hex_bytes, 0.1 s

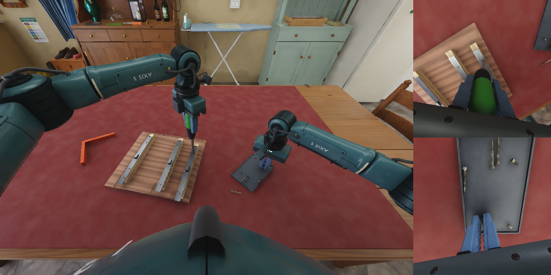R 221 507 361, 0 100 0, -84 0 54, 7. L -52 351 408, 0 100 0, 60 0 -80, 31. Base. Head 0 45. Camera 525, 0 71 71, 100 0 0

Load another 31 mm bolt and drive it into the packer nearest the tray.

8047FE805800800800EF8800800800800800800FF9800800800800800
